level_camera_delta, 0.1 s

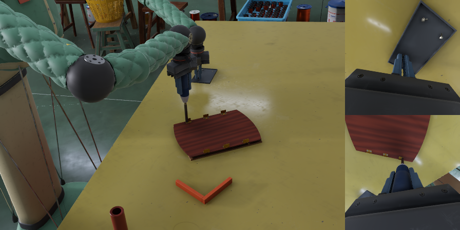R -20 720 1309, 0 100 3, -75 3 -66, 36. L 47 876 1709, -1 100 0, 100 1 -6, 6. Camera 1655, -5 54 84, 100 9 0

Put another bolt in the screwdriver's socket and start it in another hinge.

R500501500500500500464 L500502500500499500515
